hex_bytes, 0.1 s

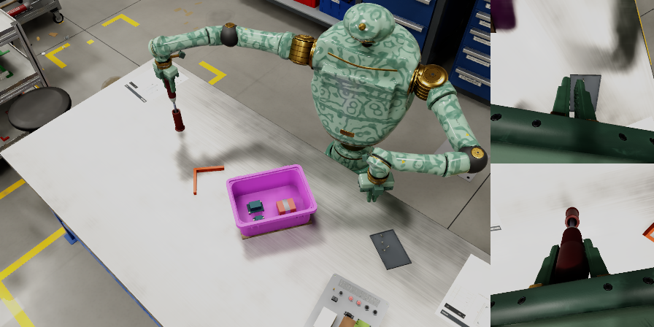R -399 1268 1514, 0 100 1, 73 0 -68, 34. L 376 1350 953, 0 100 0, 100 0 4, 8. Base. Camera 1521, -4 76 64, 100 6 0

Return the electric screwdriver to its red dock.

8007FF8A2800800800CC3800800800800800800EAE800800800
